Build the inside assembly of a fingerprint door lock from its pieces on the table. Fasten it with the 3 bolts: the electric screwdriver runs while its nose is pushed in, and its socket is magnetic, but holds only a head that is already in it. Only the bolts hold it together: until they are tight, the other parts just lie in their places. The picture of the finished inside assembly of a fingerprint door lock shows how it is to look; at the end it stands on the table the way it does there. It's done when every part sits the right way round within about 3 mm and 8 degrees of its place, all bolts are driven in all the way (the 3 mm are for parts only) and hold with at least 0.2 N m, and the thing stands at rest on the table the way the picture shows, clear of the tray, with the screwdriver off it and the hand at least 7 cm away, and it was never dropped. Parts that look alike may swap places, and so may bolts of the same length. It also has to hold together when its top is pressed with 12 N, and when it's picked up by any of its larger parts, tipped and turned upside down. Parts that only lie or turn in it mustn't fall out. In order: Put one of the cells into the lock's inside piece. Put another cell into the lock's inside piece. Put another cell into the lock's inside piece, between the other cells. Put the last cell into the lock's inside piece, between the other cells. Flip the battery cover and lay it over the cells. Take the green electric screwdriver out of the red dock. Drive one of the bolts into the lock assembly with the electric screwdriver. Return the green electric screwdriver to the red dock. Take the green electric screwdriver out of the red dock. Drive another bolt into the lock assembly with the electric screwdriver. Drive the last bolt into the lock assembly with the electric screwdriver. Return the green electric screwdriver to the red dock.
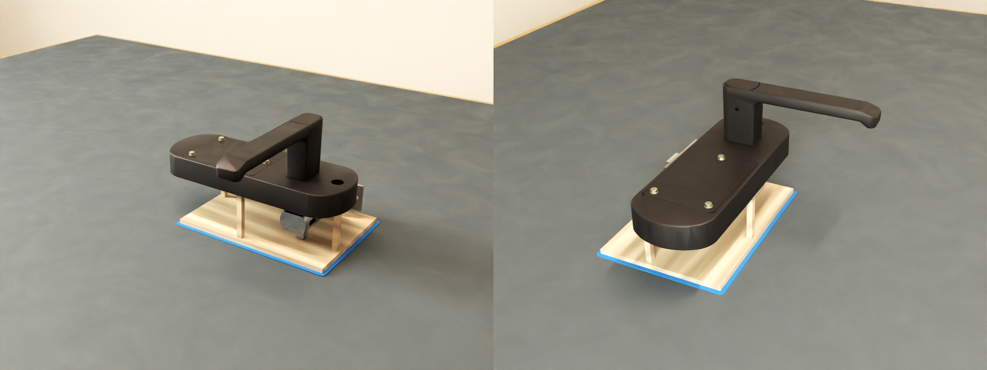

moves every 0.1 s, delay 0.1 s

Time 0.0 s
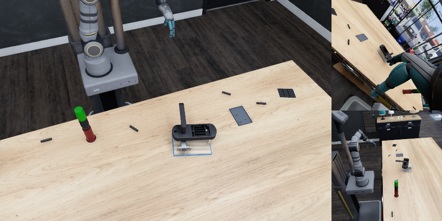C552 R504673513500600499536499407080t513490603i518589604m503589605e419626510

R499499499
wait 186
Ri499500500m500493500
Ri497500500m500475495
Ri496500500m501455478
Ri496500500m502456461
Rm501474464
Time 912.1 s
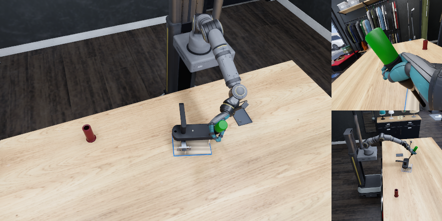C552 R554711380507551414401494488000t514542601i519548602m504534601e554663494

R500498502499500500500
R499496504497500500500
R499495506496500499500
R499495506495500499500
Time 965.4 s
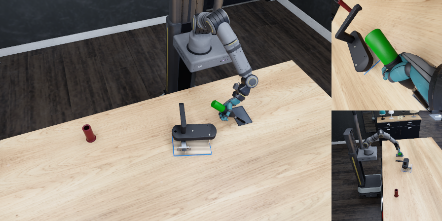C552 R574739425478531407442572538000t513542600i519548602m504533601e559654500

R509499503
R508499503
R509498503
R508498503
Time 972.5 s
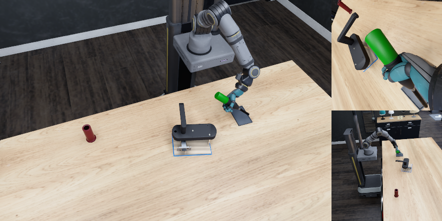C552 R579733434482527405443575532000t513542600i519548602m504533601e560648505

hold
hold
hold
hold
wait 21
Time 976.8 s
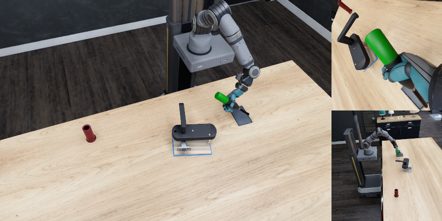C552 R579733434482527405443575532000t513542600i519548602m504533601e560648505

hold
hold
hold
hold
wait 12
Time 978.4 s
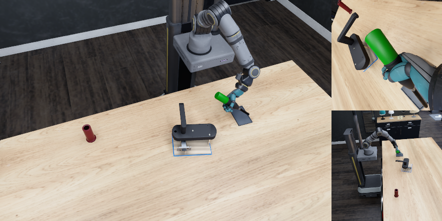C552 R579733434482527405443575532000t513542600i519548602m504533601e560648505

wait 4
Rm501506505
hold
hold
hold
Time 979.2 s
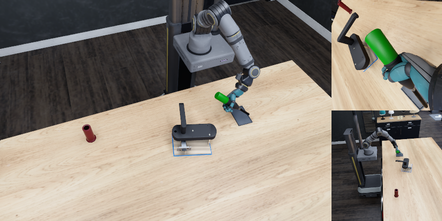C552 R579733434482527405443575532000t513542601i519548602m504533601e560648505

hold
hold
hold
hold
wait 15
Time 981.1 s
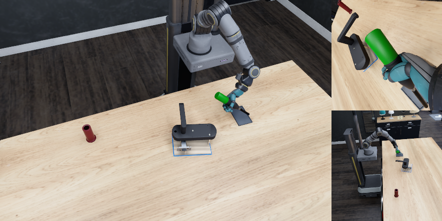C552 R579733434482527405443575532000t513542601i519548602m504533601e560648505

hold
hold
hold
hold
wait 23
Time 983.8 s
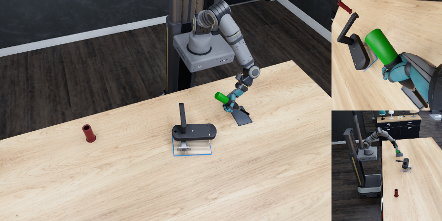C552 R579733434482527405443575532000t513542601i519548602m504533601e560648505

hold
hold
hold
hold
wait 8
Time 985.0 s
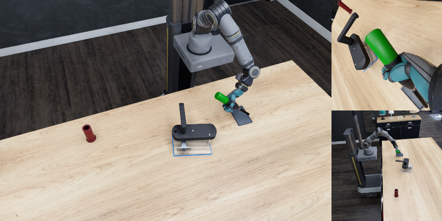C552 R579733434482527405443575532000t513542601i519548602m504533601e560648505

hold
hold
hold
hold
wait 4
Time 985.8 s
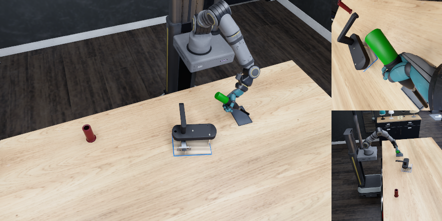C552 R579733434482527405443575532000t513542601i519548602m504533601e560648505

hold
hold
hold
hold
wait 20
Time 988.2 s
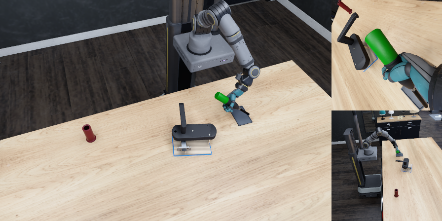C552 R579733434482527405443575532000t513542601i519548602m504533601e560648505

hold
hold
hold
hold
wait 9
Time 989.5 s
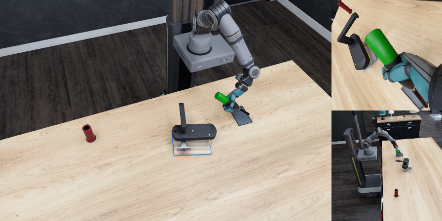C552 R579733434482527405443575532000t513542601i519548602m504533601e560648505

hold
hold
hold
hold
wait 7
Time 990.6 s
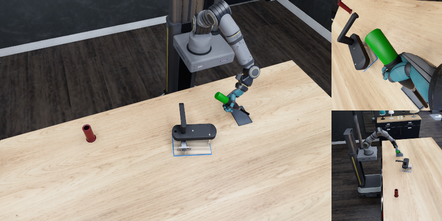C552 R579733434482527405443575532000t513542601i519548602m504533601e560648505

hold
hold
hold
hold
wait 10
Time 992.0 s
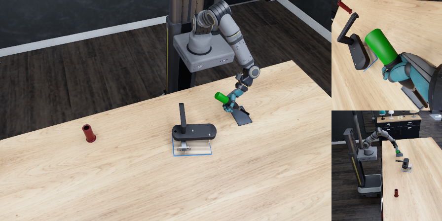C552 R579733434482527405443575532000t513542601i519548602m504533601e560648505

hold
hold
hold
hold
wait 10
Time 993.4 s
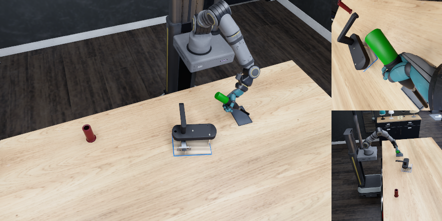C552 R579733434482527405443575532000t513542601i519548602m504533601e560648505

hold
hold
hold
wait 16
R498497499
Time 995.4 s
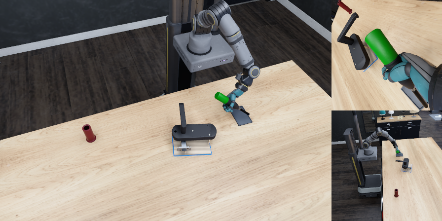C552 R579733434482527405443575532000t513542601i519548602m504533601e560648505

R496494496501499502500
R492487491503497505500
R486479484504494510500
R479471477506492515500
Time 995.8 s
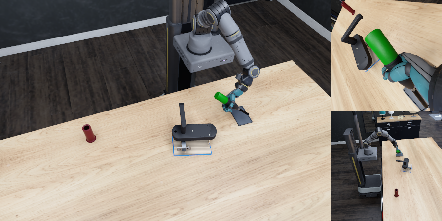C552 R578731432483528405440573532000t513542601i519548602m504533601e560647505

R474466470508490520500
R470463466510489523500
R469462463511488525500
R468462463511488526500
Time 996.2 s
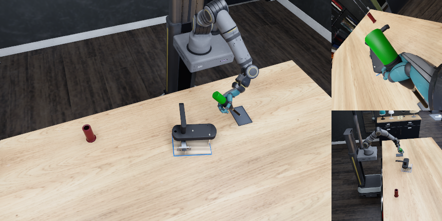C552 R569720422487533406421553530000t513542601i519548602m504533601e557645507

R468463462512488527500
R468465462512489527500t493511494
R469469462512490526500
R472476464511491524500
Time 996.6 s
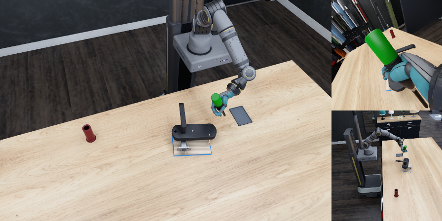C552 R558708409487542410405521523000t513542600i519548602m504533601e555646506

R477486469509493520500
R484496476506495515500
R490504485504497509500
R496509492502498505500
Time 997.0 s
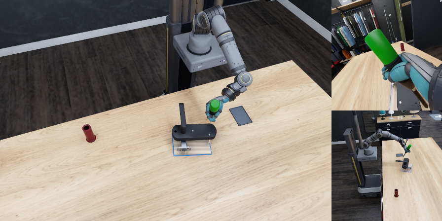C552 R549704399484548414401497516000t513542600i519548602m504533601e555651502

R498509497
R500506500
hold
hold
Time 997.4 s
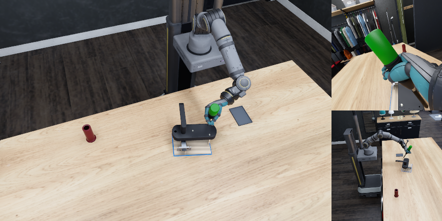C552 R549707397484548414401493515000t513542600i519548602m504533601e555654500

hold
hold
hold
hold
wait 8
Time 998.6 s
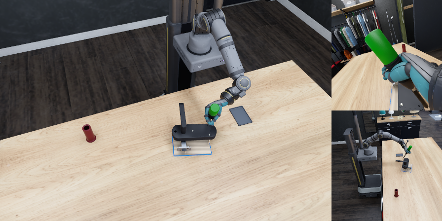C552 R549708397484548414401494515000t513542600i519548602m504533601e555654500

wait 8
Rt493510495
hold
hold
hold
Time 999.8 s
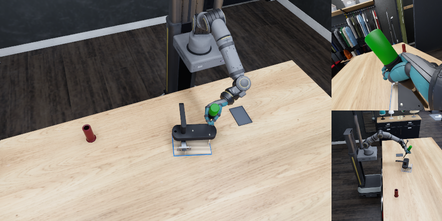C552 R549708397484548414401494515000t513542600i519548602m504533601e555654500

hold
hold
hold
hold
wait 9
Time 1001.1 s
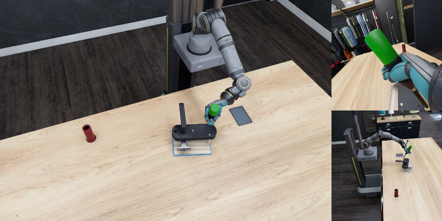C552 R549708397484548414401494515000t513542600i519548602m504533601e555654500

hold
hold
hold
hold
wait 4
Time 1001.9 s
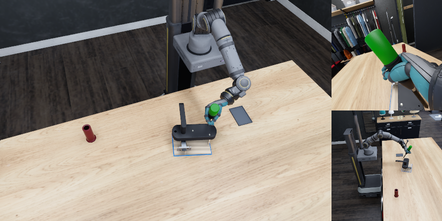C552 R549708397484548414401494515000t513542600i519548602m504533601e555654500

hold
hold
hold
hold
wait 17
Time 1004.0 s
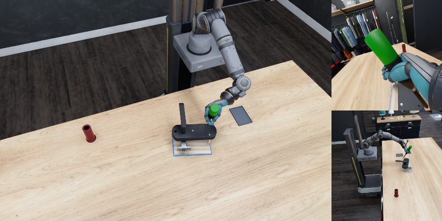C552 R549708397484548414401494515000t513542601i519548602m504533601e555654500

hold
hold
hold
hold
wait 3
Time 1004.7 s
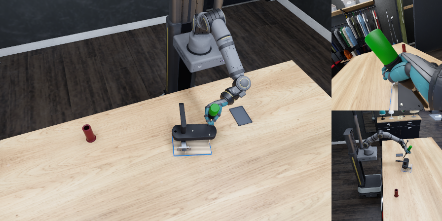C552 R549708397484548414401494515000t513542601i519548602m504533601e555654500

hold
R499499499
R499499497
R498500495
R498500494
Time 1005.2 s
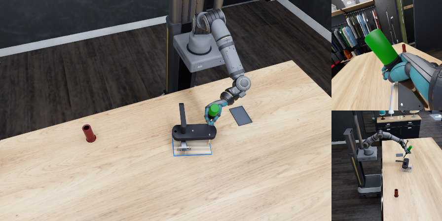C552 R549708397484548414401494515000t513542601i519548602m504533601e555654500

R497500494
R497500493
R497500493
R498500493
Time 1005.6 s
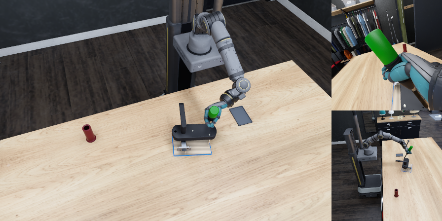C552 R548708395484548414401494515000t513542601i519548602m504533601e555656498

R498501494
R499501495
R499501497
R500501499
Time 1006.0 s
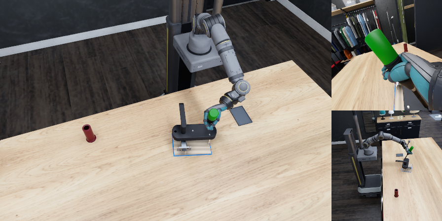C552 R547709392484548414401494515000t513542601i519548602m504533601e555658497

hold
hold
hold
Rt493511494
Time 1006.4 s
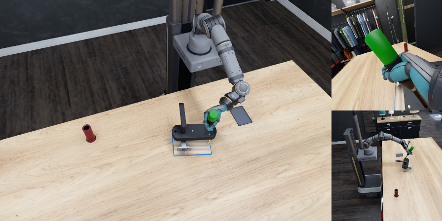C552 R547709392484548414401494515000t513542601i519548602m504533601e556659496

hold
hold
hold
hold
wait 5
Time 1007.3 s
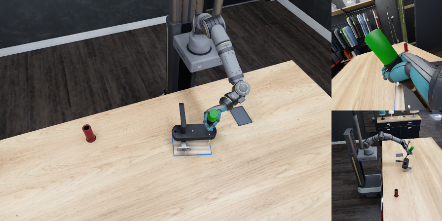C552 R547709392484548414401494515000t513542600i519548602m504533601e556659496

hold
hold
hold
hold
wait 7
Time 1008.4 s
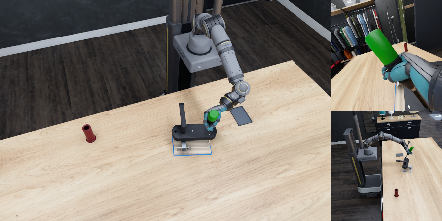C552 R547709392484548414401494515000t513542600i519548602m504533601e556659496

hold
hold
hold
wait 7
Rt493510495
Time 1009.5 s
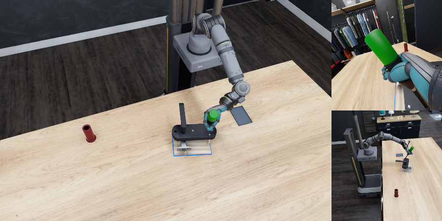C552 R547709392484548414401494515000t513542600i519548602m504533601e556659496

hold
hold
hold
hold
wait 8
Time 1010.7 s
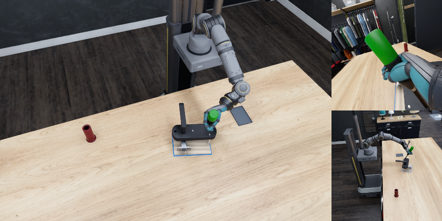C552 R547709392484548414401494515000t513542600i519548602m504533601e556659496

hold
hold
hold
hold
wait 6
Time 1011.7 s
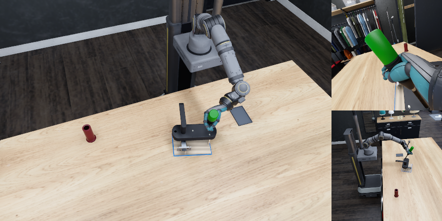C552 R547709392484548414401494515000t513542600i519548602m504533601e556659496

hold
hold
hold
hold
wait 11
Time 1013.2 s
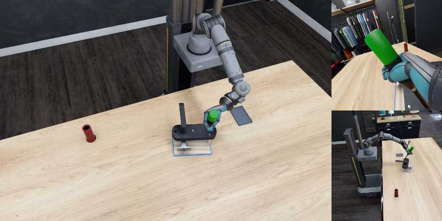C552 R547709392484548414401494515000t513542600i519548602m504533601e556659496

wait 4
R499499501
R499500501
R499501502501500500500
hold
R500501502
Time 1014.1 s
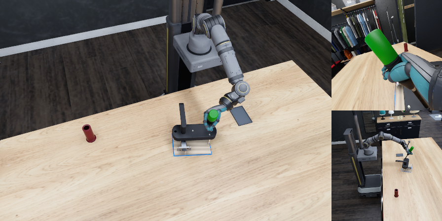C552 R547710392484548414401494515000t513542600i519548602m504533601e556659496

hold
R500500502
hold
R500500501
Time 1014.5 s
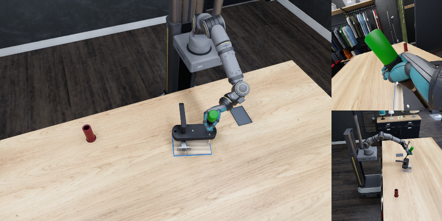C552 R547711392484548414401494515000t513542601i519548602m504533601e556659497

R499500501
R500501501
R500500502
R500500502
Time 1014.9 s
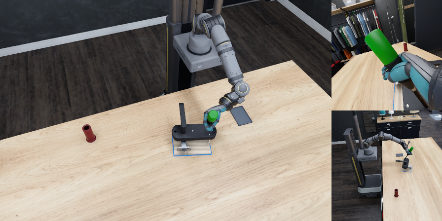C552 R547711393484548414401494515000t513542601i519548602m504533601e555659497

R500501502
hold
R500499500
hold
hold
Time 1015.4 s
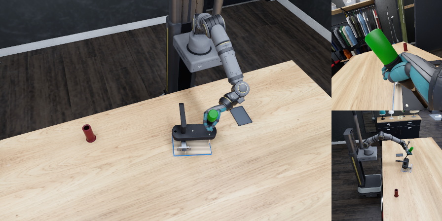C552 R547711393484549414401493515000t513542601i519548602m504533601e555659497

hold
hold
hold
hold
hold
hold
hold
Rt493511494
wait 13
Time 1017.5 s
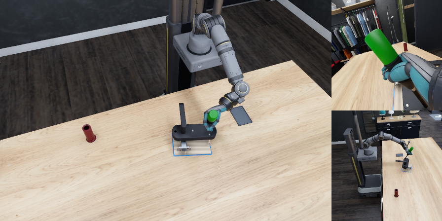C552 R547711393484549414401493515000t513542600i519548602m504533601e556659497

hold
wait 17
R499498501
R500497503498500500500
R500496505496500500500
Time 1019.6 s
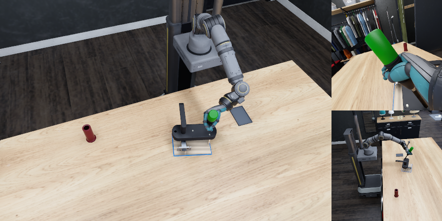C552 R547711393484548414401494515000t513542600i519548602m504533601e556659497

R501495507495499501500
R500495507495500501500
R501495507495500501500
R501495506495500501500
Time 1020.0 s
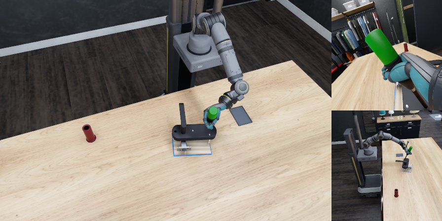C552 R547710395484543411401494515000t513542600i519548602m504533601e556657498

R501495506495500501500
R501495506495500501500
R501496507495500501500
R501496507495500501500t493510495
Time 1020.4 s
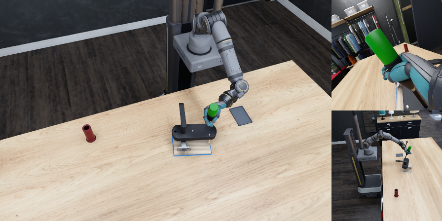C552 R548708396483537409401493516000t513542600i519548602m504533601e556655499

R501496507495500501500
R500496507495500501500
R500496507495500501500
R500496507495500501500
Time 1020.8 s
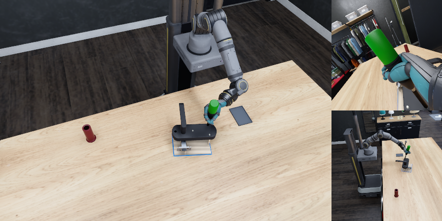C552 R548707399483530406401493516000t513542600i519548602m504533601e557654500

R501497507495500501500
R501497507495500501500
R501497507495500501500
R501496506495500500500
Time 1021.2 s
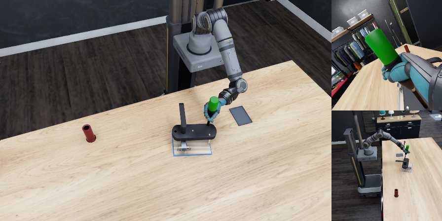C552 R549706401483523404402493516000t513542600i519548602m504533601e557653501

R501496506495500501500
R501497507495500501500
R501498507495500501500
R500498507495500501500
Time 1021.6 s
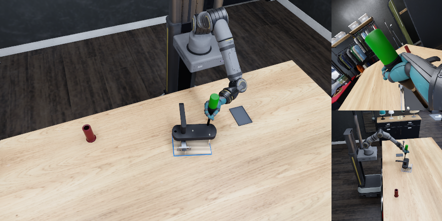C552 R549705403483517403402493516000t513542600i519548602m504533601e558652501

R500497507495501501500
R500498507496500501500
R500499505497500500500
R500500503498500500500
